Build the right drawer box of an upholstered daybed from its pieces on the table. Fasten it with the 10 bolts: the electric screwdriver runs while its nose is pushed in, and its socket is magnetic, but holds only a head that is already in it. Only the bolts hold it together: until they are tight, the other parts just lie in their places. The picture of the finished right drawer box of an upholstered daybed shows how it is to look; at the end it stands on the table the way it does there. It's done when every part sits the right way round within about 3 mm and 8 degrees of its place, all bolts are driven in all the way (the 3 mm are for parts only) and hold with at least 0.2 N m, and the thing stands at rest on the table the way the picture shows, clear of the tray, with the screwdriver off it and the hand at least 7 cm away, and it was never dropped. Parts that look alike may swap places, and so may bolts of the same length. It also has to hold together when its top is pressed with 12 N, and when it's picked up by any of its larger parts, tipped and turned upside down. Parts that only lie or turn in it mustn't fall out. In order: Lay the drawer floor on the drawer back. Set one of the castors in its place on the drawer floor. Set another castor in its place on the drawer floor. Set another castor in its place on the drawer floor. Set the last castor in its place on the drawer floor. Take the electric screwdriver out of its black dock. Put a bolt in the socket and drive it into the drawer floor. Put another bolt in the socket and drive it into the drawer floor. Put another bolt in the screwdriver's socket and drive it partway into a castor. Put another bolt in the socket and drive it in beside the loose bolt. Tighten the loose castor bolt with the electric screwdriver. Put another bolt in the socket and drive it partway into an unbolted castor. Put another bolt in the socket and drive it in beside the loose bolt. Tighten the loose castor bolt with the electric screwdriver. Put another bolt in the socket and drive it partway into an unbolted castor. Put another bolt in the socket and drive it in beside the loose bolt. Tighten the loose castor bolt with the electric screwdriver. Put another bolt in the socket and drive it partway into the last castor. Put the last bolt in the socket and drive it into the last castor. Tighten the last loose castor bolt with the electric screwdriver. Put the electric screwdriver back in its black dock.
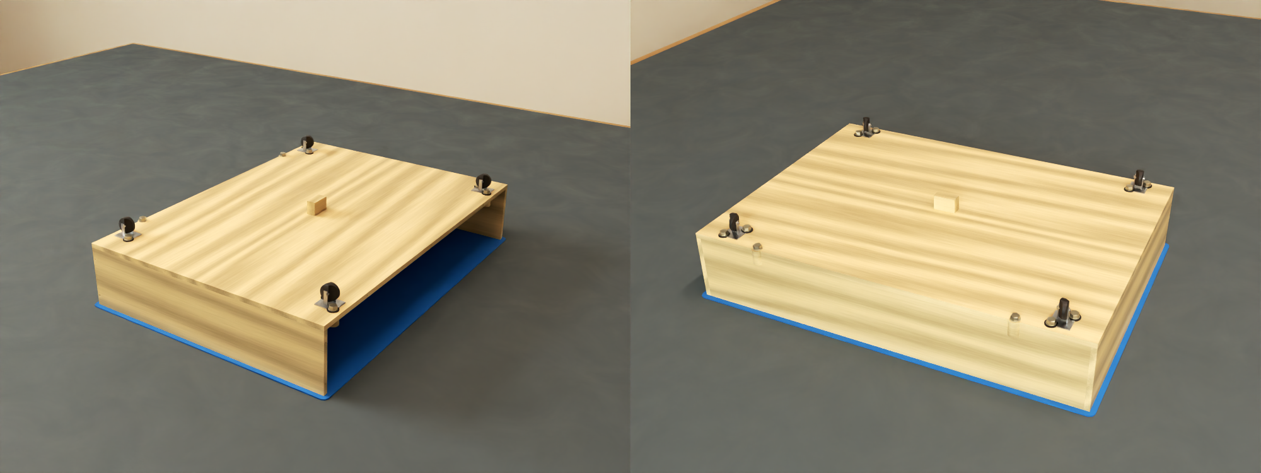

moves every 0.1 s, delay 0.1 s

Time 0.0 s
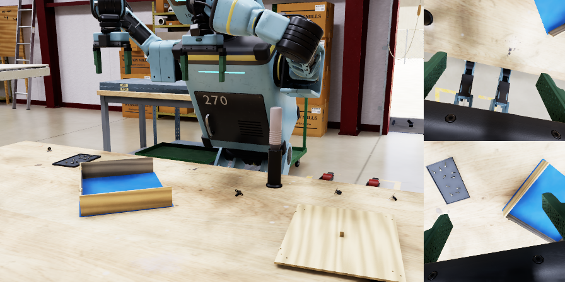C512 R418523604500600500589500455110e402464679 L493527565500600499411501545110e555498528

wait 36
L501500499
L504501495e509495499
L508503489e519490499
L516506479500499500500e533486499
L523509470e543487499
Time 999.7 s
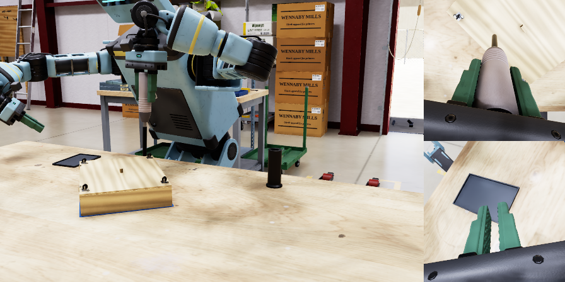C512 R358568599574563526523513403010e330521659 L456537530496600497422499562033e529511541

L519504467499500496500e506496502
Re499503501 L518509470499500496500
L510509482498500498500e505499502
L505514494500500498500
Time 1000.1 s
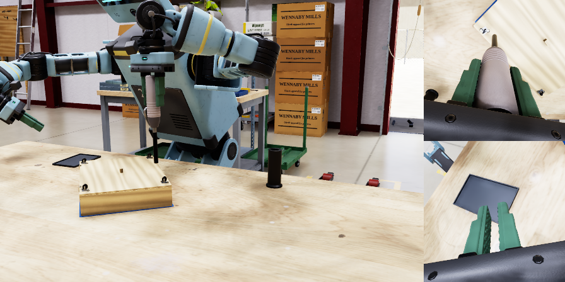C512 R357567599574563525523512403010e330520659 L463539517502600496422504562033e532510542

hold
hold
hold
hold
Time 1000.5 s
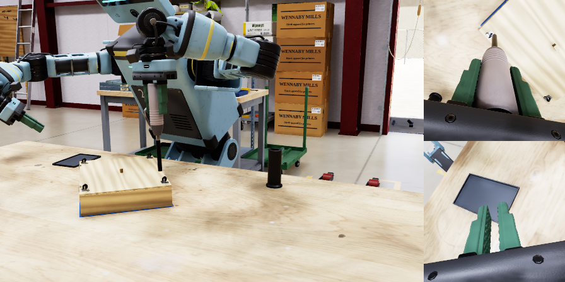C512 R357568599574563526523513403010e330521660 L465542515503600496422505562033e532510543

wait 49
L500500501
L499504503499500498500
L498508505498500497500
L498510504498500498500
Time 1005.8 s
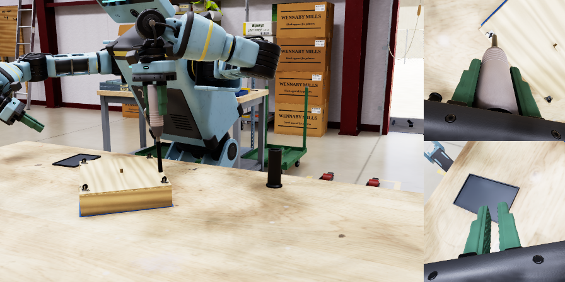C512 R358568599574563526523513403010e330521659 L464544516505600495422507562033e532511542

L499510502499500499500
L501508501
L501505500
L501503499
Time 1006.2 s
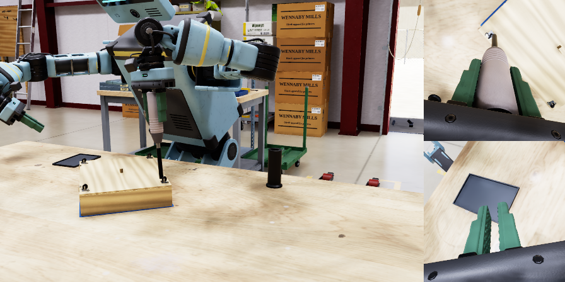C512 R358568599574563526523513403010e330521660 L464548517507600494422509562033e532512542

L501502499
L500501500
L500501500
hold
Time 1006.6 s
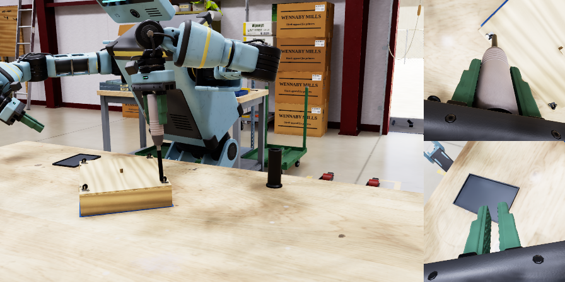C512 R358568599574563526523513403010e330521660 L464549516506600494422509562033e533513542

hold
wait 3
L500500500
L500503500
L500505500
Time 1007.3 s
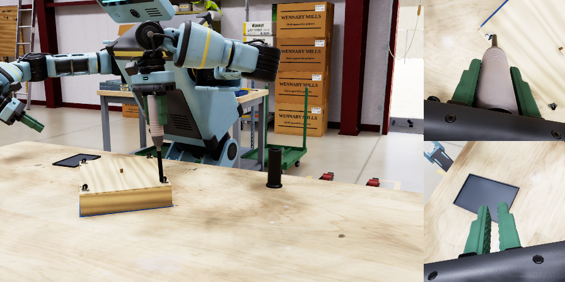C512 R357568599574563526523513403010e330521659 L464550516506600494422509562033e533513542

L500505500
hold
hold
L501504500
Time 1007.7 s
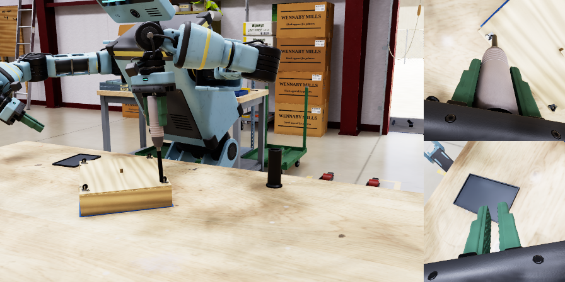C512 R358568599574563526523513403010e330521659 L464550516506600493421509561033e533513542

hold
hold
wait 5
L500503499
L501500499501500500500
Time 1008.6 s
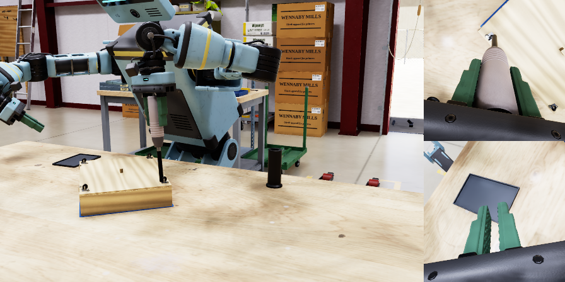C512 R358568599574563526523513403010e330521659 L464551516506600493422509562033e533513543

L502498500500500501500
L504499503498500502500
L503499503498500502500
L498498497503500498500
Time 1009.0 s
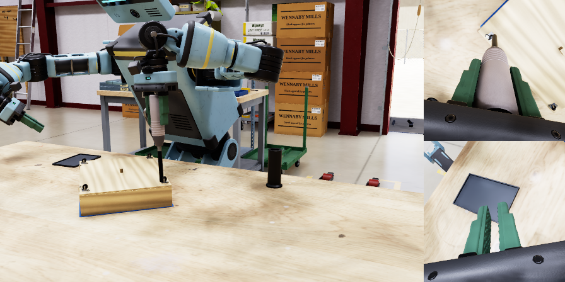C512 R357568599574563526523513403010e330521659 L465550517504600492422508562033e535513543

L495498494505500496500
L499498501500500499500
L504498507496500503500
L501497501500500501500
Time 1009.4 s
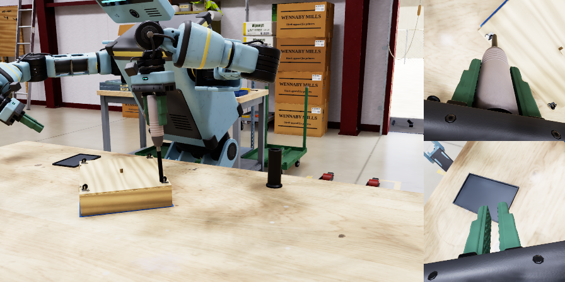C512 R357568599574563526523513403010e330521659 L465550516505600494422508562033e533513542

L496496495504500497500
L499496501500500499500
L504497507495500503500
L504496503498500502500
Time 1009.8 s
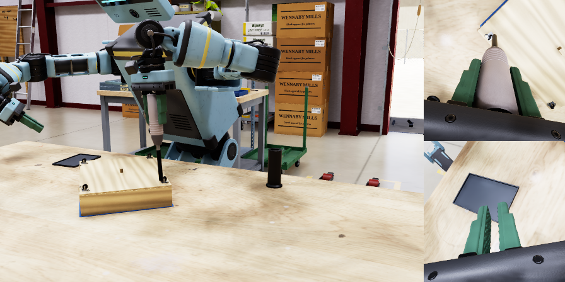C512 R357568599574562526523513403010e330521660 L465549517505600493422508562033e533513542

L499496498503500499500
L496494497502500498500
L497491499
L500485501
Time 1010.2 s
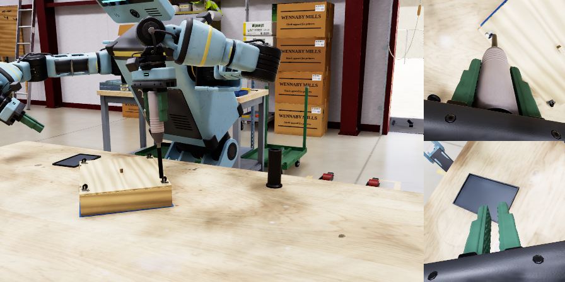C512 R357568599574563526523513403010e330521659 L464547516505600494422508562033e533513543

L500484501e497491500
Re500499500 L499490501
Le499498500
Re499503501
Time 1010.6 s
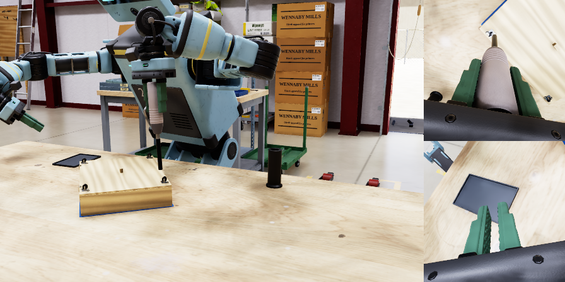C512 R358569599574562526523513404010e330520659 L464543517506600494422508562033e532511542

Le501496501
Re499503501
Le500497500
hold
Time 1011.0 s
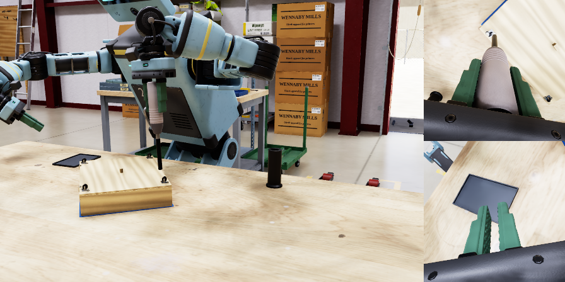C512 R358569599574563526523513403010e330519659 L464543517506600494422508562033e532511542

hold
hold
hold
hold
hold
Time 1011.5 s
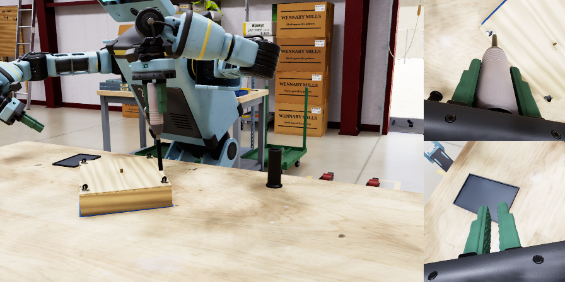C512 R358568599574563526523513403010e330520659 L464542517505600494422508562033e532510542

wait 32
L500495500
L500491500
L500485500e498491500
Re499502501 L500479501e498485501
L500479501
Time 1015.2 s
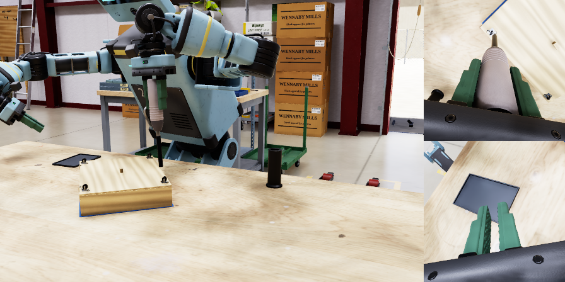C512 R357568599574563526523513403010e330520659 L464539517505600494422508562033e531508542

L501485501e498490501
L500490500
L500497499
hold
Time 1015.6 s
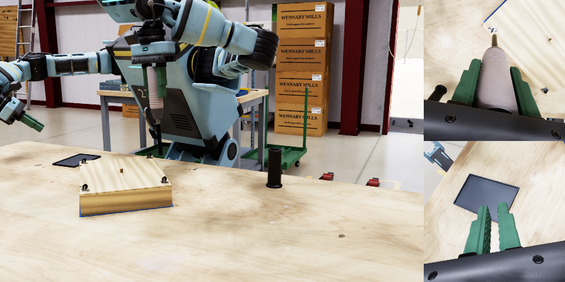C512 R357568599574563526523513403010e330520659 L465532517505600494422508562033e531504543

hold
L500499501
B500501503
B500504513
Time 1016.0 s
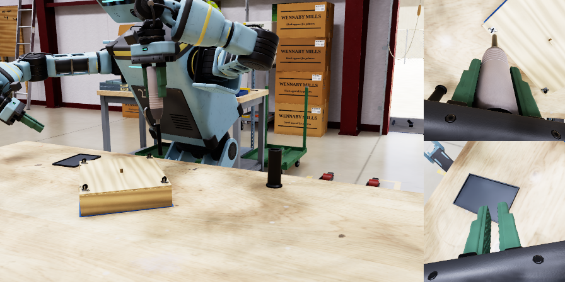C512 R357568599574563526523513403010e330520659 L464532517505600494422508562033e531504543

B499509528
B498513542
B498516553
B497519562
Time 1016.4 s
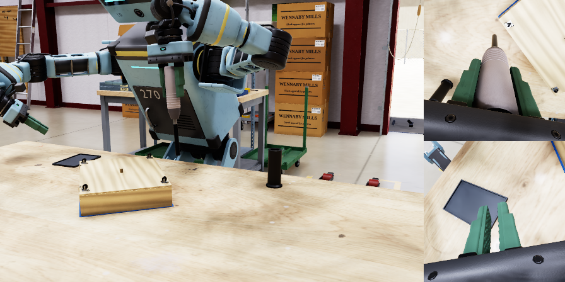C512 R366568589572562531530513406010e334520647 L479532515506600494417508556033e544504547

B497521568
B497522570
B497522570
B497520567
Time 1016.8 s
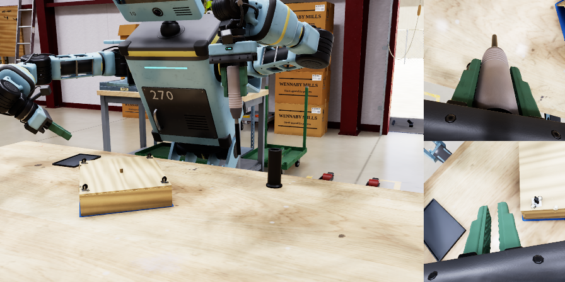C512 R394568567564562545549513414010e351520617 L520532517507600496408508538033e576504561

B497518560
B497515551
B498512539
B499508526
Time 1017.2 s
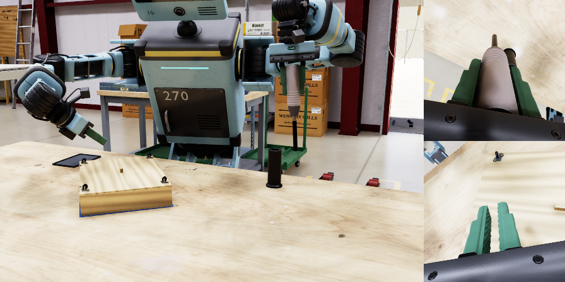C512 R423568552554563557564513424010e371520593 L556532527507600497402508520033e603504580

B500504512
hold
hold
hold
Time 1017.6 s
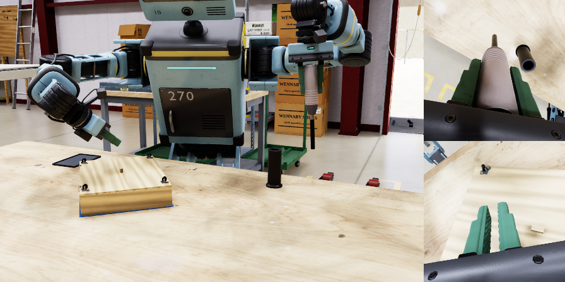C512 R431568549551563559568513428010e377520587 L565532530508600497401508515033e609504586

hold
hold
hold
hold
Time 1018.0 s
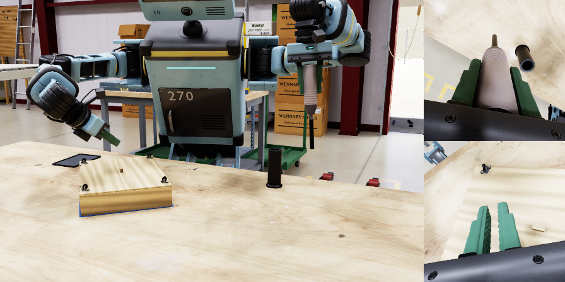C512 R430568549551563559568513427010e376520587 L564532530508600497401508515033e609504586

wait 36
L498498502500501500500
L494497504500502500500
L487495511500505501500e501492503
L481494518501509502500
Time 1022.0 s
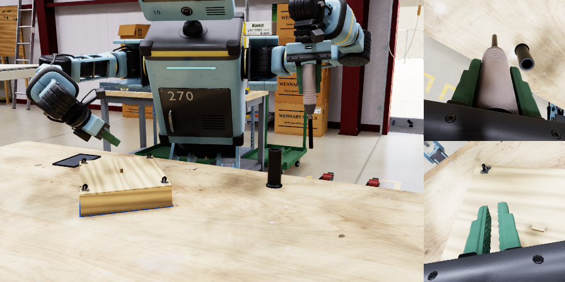C512 R430568549551563559568513428010e376520587 L563532531508600497402508516033e609504586

L475494524501512503500
L469496527501514503500
L470496525501513503500e497495498
L475498522501512502500
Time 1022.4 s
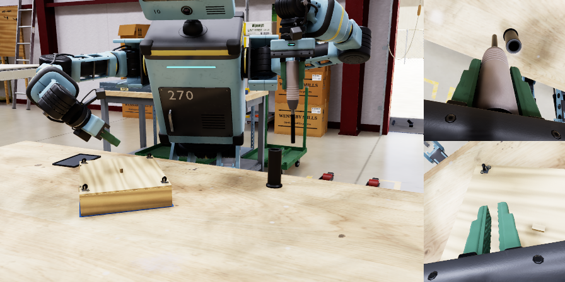C512 R430568549551563559568513428010e377520587 L552530541503600497406504533033e609501586

L484502515501508502500
L492506507
L498505501
L500501500500501500500
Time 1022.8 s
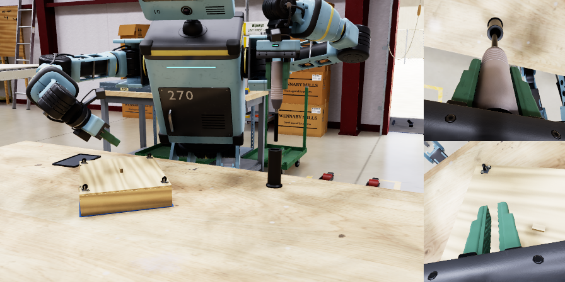C512 R430568549551563559568513428010e377520587 L545531548501600498410501544033e608501585

hold
L500499500500500500500
hold
L500499500
hold
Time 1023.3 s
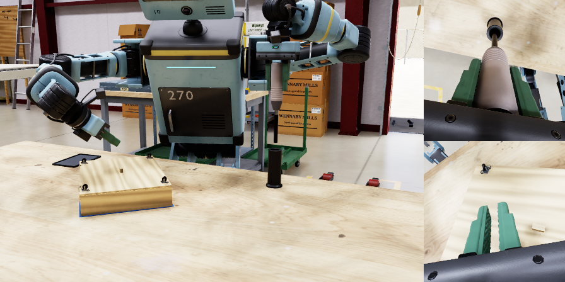C512 R430568549551563559568513428010e377520587 L545532548500600499411501545033e608501585

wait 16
L499503500
L499509500
L499518500
L499524501
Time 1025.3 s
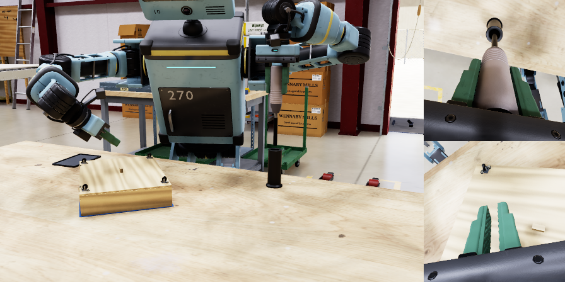C512 R430568549551563559568513428010e377520587 L544535548500600498411501545033e608502585

L500527502
L500527502
L499527500e503508503
Re499501500 L499528499
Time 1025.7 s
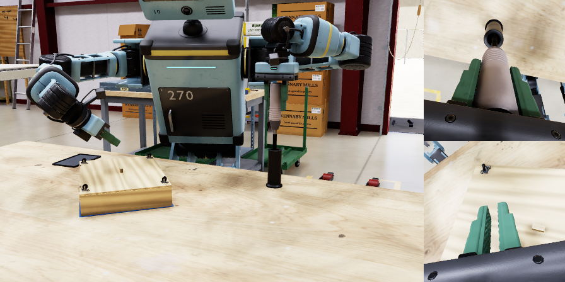C512 R430568549551563559568513427010e377520587 L544548548500600499411501545033e610507586

L500525500
L500521500
L501519501
L500511500
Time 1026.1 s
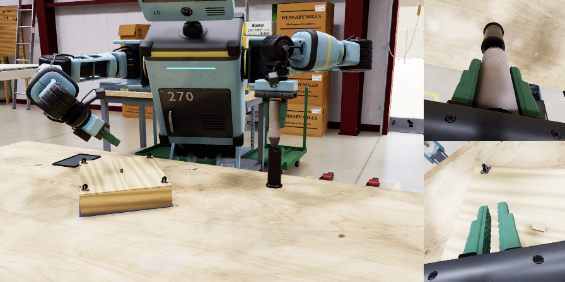C512 R430568549551563559568513427010e376520587 L544559548500600499411501545033e611510587

L500507500
L500505501
L500503501
hold
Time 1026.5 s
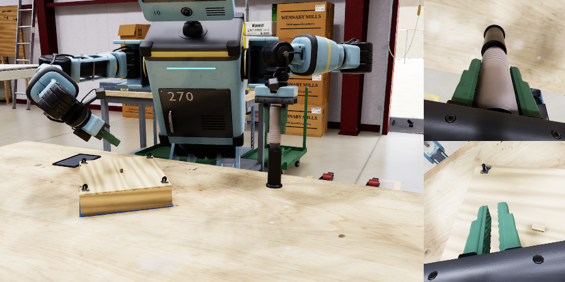C512 R430568549551563559568513428010e376520587 L544562548501600498411502545033e611511587

hold
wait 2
L499501502501500500529
hold
L500500501
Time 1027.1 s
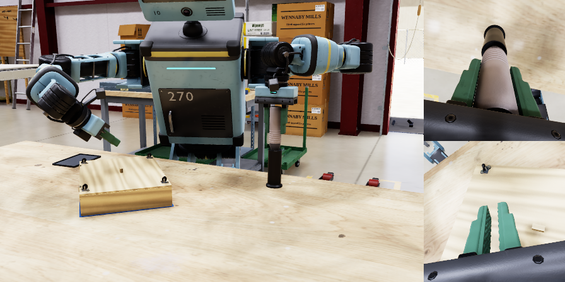C512 R430568549551563559568513428010e376520587 L544562548501600498411502545040e611512587

hold
hold
L500495500
L500488500
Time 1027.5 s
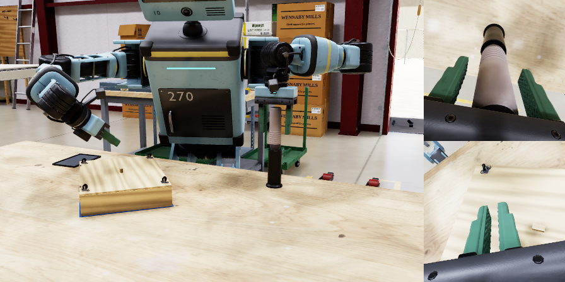C512 R430568549551563559568513428010e376520587 L544562548501600499411501545062e611512587

L500477500
L501467500
L501462499
L500462498
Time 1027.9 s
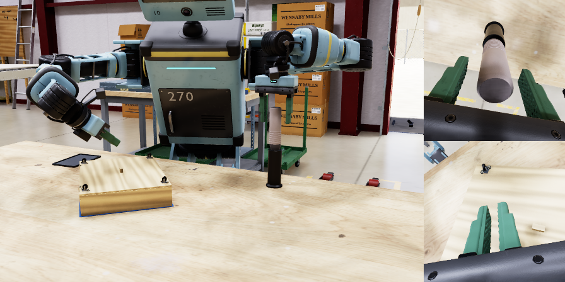C512 R430568549551563559568513428010e376520587 L544553548501600498411501545062e611509587

L500471498
L500482499
L500491500
hold
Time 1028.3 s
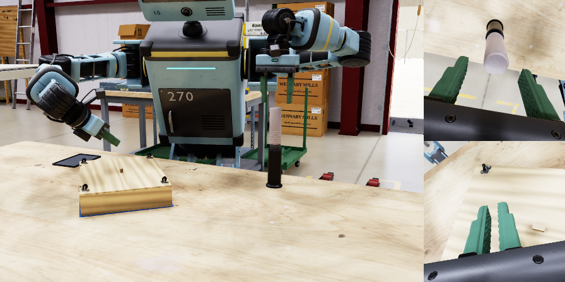C512 R430568549551563559568513428010e376520587 L545540547501600498411501545062e609504586

hold
L500500500
hold
R500497500
R500492501
R500484500
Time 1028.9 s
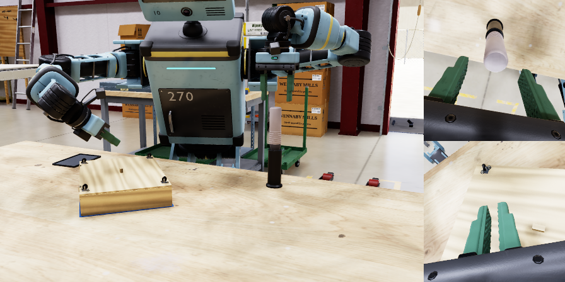C512 R430568549551563559568513428010e376520587 L544539548501600499411501545062e609504586

R500475500
R500470500
R499469500
R499475500
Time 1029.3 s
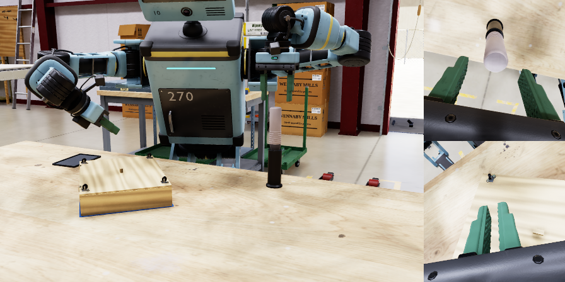C512 R430558549551563559568513427010e375516588 L544539548501600499411501545062e609504586

R500485500
R500493500
hold
hold
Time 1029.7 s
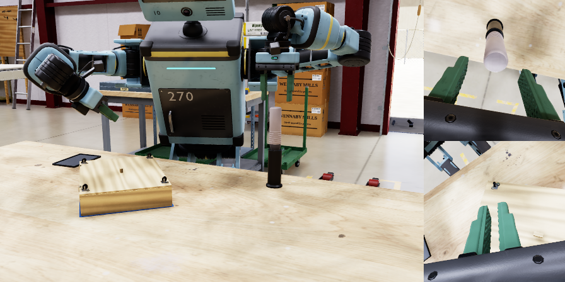C512 R430550549551563559568513427010e375513588 L544539548501600499411501545062e609504586

R500500500
hold
hold
hold
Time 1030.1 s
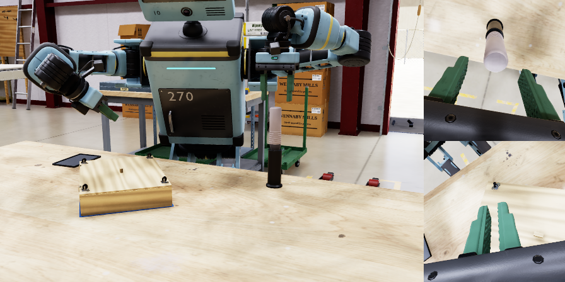C512 R430550549551563559568513427010e375513588 L544539548501600499411501545062e609504586

hold
hold
hold
hold
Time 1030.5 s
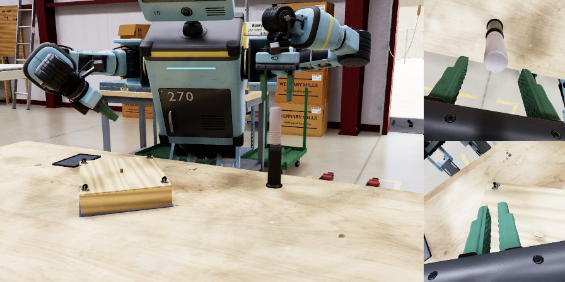C512 R430550549551563559568513427010e375513588 L544539548501600499411501545062e609504586

done
